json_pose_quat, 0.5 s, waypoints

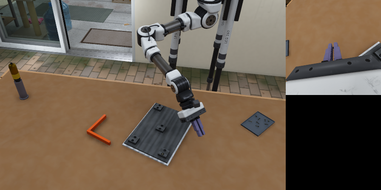R 856 16 845, 51 51 -70, 71 -71 0, 6. Base. Camera 1622 -109 1671, -76 -13 -64, -17 98 1
{"arm": {"position": [0.856, 0.016, 0.845], "rotation": [0.150, -0.852, -0.351, -0.359], "gripper": 0.006}, "base": [0.000, 0.000, 0.000]}

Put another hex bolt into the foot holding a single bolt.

{"arm": {"position": [0.907, -0.097, 0.845], "rotation": [0.209, -0.777, -0.317, -0.502], "gripper": 0.000}, "base": [0.000, -0.001, 0.000]}
